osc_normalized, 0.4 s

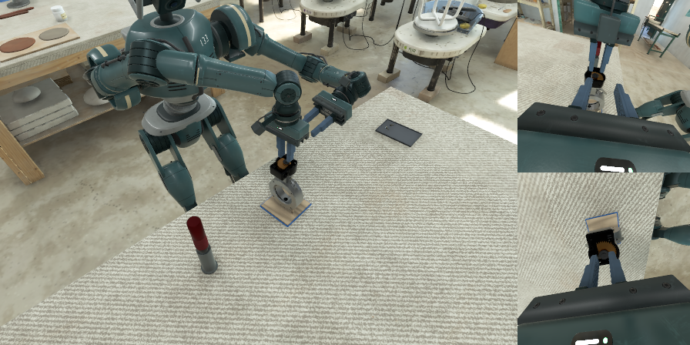R 508 45 231, 1 0 -100, -99 -15 -1, 19. L 489 149 256, 0 -97 -26, -100 0 0, 40. Base. Camera 975 -386 836, -56 40 -73, 63 78 -5

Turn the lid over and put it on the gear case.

[0.065, -0.357, 0.108, -0.001, -0.003, 0.058, 0.49, -0.273, -0.076, 0.267, -0.193, 0.005, 0.007, 0.27, 0.000, 0.000, 0.000]
